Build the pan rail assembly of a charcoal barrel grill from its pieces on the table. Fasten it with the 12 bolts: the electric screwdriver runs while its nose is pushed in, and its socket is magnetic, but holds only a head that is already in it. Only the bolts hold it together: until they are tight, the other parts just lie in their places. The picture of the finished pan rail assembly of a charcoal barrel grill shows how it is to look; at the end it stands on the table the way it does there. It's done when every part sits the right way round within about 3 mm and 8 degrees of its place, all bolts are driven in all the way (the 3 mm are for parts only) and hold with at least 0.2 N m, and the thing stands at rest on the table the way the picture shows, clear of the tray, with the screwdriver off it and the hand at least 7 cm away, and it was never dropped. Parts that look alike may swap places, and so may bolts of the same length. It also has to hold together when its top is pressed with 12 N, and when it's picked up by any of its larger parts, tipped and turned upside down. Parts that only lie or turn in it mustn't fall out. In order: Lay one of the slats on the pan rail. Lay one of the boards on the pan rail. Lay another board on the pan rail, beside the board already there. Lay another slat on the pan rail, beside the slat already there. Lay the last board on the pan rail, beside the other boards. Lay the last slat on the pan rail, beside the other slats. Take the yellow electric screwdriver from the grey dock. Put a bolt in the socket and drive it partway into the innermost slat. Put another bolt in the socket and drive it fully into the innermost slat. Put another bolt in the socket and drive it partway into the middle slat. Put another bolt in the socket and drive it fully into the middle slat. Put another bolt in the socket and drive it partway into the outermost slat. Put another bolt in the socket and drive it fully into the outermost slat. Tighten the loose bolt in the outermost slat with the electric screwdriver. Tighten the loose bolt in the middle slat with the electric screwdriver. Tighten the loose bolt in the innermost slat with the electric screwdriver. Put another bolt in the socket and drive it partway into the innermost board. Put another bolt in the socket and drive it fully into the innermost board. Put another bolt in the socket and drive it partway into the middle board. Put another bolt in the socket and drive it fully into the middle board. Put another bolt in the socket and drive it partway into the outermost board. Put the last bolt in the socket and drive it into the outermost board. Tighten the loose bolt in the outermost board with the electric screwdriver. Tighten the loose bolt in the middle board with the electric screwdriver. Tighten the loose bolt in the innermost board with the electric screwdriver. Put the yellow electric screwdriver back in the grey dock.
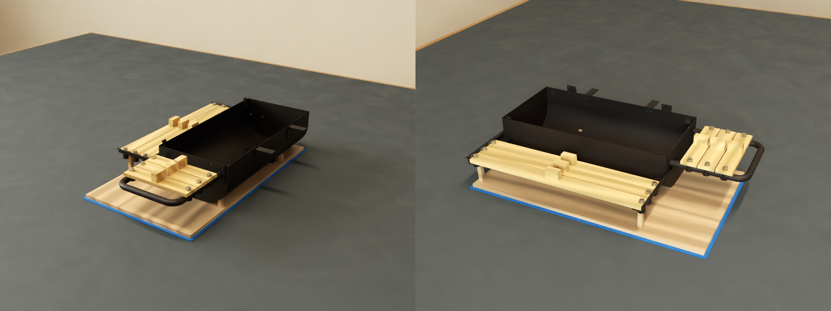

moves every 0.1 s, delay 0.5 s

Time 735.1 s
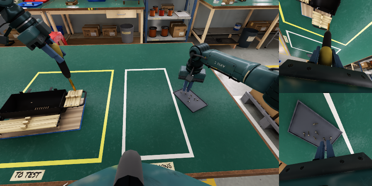C545 R561622377500600505403499525009e593559308 L428570364543590512474500596035e393543288

hold
hold
hold
Le502509501
L500504500
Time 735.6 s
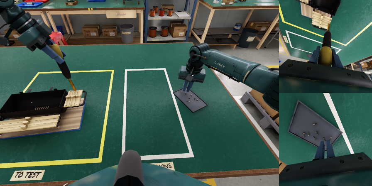C545 R561622377500600505403498525009e593559308 L428571364543590512474500596035e393543288

hold
hold
hold
hold
L500504500
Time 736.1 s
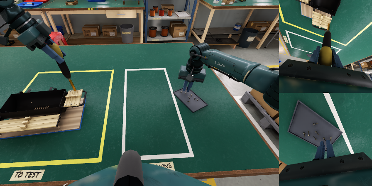C545 R561622377500600505403498525009e593558308 L428570364543590512474499596035e393544288

hold
hold
L500504501
hold
L500504500
